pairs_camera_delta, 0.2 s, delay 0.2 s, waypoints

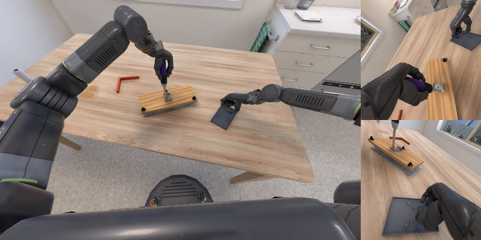R 239 -52 650, -28 63 72, -54 -73 43, 2, tips 17 35 106, 18 59 107, 6 43 74, -10 40 66, -22 39 60. L -74 -202 543, -10 57 81, -70 54 -47, 23, tips 17 -25 124, 24 -63 125, 7 -64 124, -10 -43 56, -22 -42 51. Base. Head -3 53. Camera 556, 0 -53 -85

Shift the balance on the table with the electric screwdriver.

R: position x=+0 y=+0 z=+0 rotation rx=-0.3 ry=+0.0 rz=+0.2 grip=-1 thumb thumb_x=+0 thumb_y=+0 thumb_z=+0 index index_x=+0 index_y=+0 index_z=+0 middle middle_x=+0 middle_y=+0 middle_z=+0 ring ring_x=+0 ring_y=+0 ring_z=-2 little little_x=+0 little_y=+0 little_z=-1 | L: position x=-3 y=-12 z=+8 rotation rx=+1.5 ry=+0.1 rz=+0.1 grip=-15 thumb thumb_x=-2 thumb_y=-25 thumb_z=-8 index index_x=-2 index_y=+11 index_z=-4 middle middle_x=-1 middle_y=+8 middle_z=-4 ring ring_x=+0 ring_y=-1 ring_z=-1 little little_x=+0 little_y=+0 little_z=+0 | base forward=+0 left=+0 turn_left=+0.0
